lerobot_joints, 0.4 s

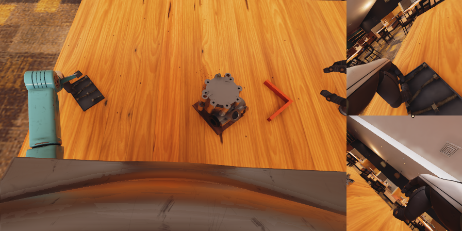R joints -34 35 38 121 121 -30 -72, 394 -396 231, 72 27 -64, 60 23 77, 48, tips 15 16 124, 21 78 125, 4 79 125. L joints 12 12 16 92 -4 -66 34, 482 440 3, 7 -7 -99, -69 -72 0, 1, tips 18 -35 105, 18 -59 107, 6 -43 72. Torso joints 322. Base. Head 3 66. Camera 122 3 594, 40 2 -92, 4 -100 0
{"right_j1.pos": -33.9, "right_j2.pos": 34.8, "right_j3.pos": 37.7, "right_j4.pos": 120.9, "right_j5.pos": 121.0, "right_j6.pos": -30.1, "right_j7.pos": -72.4, "right_grip.pos": 50, "right_thumb_x.pos": 15.0, "right_thumb_y.pos": 15.8, "right_thumb_z.pos": 124.1, "right_index_x.pos": 21.0, "right_index_y.pos": 78.3, "right_index_z.pos": 125.0, "right_middle_x.pos": 4.2, "right_middle_y.pos": 78.8, "right_middle_z.pos": 125.3, "left_j1.pos": 12.3, "left_j2.pos": 12.2, "left_j3.pos": 15.7, "left_j4.pos": 91.9, "left_j5.pos": -4.4, "left_j6.pos": -66.4, "left_j7.pos": 34.5, "left_grip.pos": 1, "left_thumb_x.pos": 17.8, "left_thumb_y.pos": -35.5, "left_thumb_z.pos": 105.3, "left_index_x.pos": 18.4, "left_index_y.pos": -58.7, "left_index_z.pos": 106.9, "left_middle_x.pos": 6.3, "left_middle_y.pos": -43.4, "left_middle_z.pos": 72.2, "t1.pos": 321.9, "forward.pos": 0.0, "left.pos": 0.0, "turn_left.pos": 0.0, "pan.pos": 2.5, "tilt.pos": 66.4}

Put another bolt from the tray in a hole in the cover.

{"right_j1.pos": -33.9, "right_j2.pos": 34.8, "right_j3.pos": 37.7, "right_j4.pos": 121.0, "right_j5.pos": 121.0, "right_j6.pos": -30.1, "right_j7.pos": -72.4, "right_grip.pos": 50, "right_thumb_x.pos": 15.0, "right_thumb_y.pos": 15.5, "right_thumb_z.pos": 124.1, "right_index_x.pos": 21.1, "right_index_y.pos": 78.5, "right_index_z.pos": 125.0, "right_middle_x.pos": 4.3, "right_middle_y.pos": 79.0, "right_middle_z.pos": 125.3, "left_j1.pos": 12.3, "left_j2.pos": 11.6, "left_j3.pos": 15.9, "left_j4.pos": 91.6, "left_j5.pos": -5.5, "left_j6.pos": -66.3, "left_j7.pos": 35.4, "left_grip.pos": 3, "left_thumb_x.pos": 17.8, "left_thumb_y.pos": -33.5, "left_thumb_z.pos": 107.2, "left_index_x.pos": 18.2, "left_index_y.pos": -60.5, "left_index_z.pos": 107.7, "left_middle_x.pos": 6.2, "left_middle_y.pos": -43.5, "left_middle_z.pos": 74.8, "t1.pos": 321.9, "forward.pos": 0.0, "left.pos": 0.0, "turn_left.pos": 0.0, "pan.pos": 2.5, "tilt.pos": 66.4}
